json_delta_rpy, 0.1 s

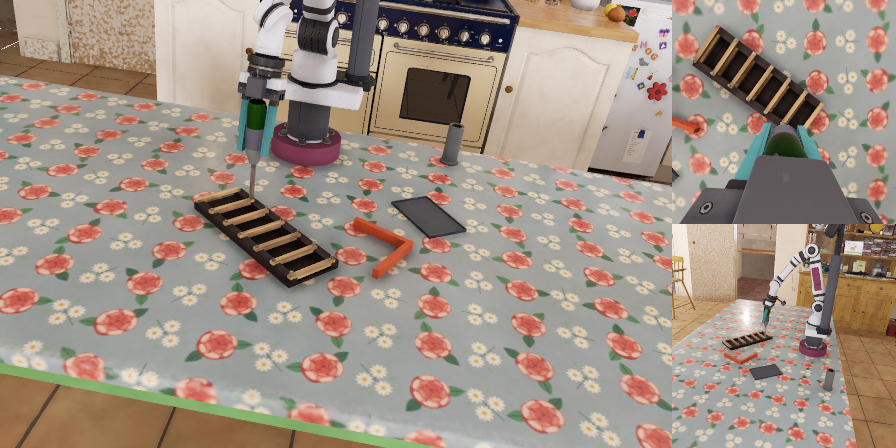R 323 -57 140, 23 -4 -97, -17 -99 0, 37. Camera 1395 191 644, -86 -6 -51, -13 98 12

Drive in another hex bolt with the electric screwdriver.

{"arm": {"position": {"x": 0.4, "y": 0.4, "z": 2.6}, "rotation": {"roll": -0.2, "pitch": 0.3, "yaw": 0.0}, "grip": 0.00}}
